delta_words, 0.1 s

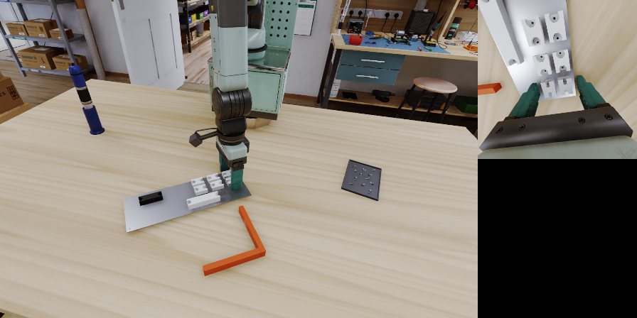R -9 466 524, 0 100 0, -40 0 92, 72. Camera 1247, 2 61 79, 100 -3 0

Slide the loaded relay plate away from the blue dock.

R up 1 close 34
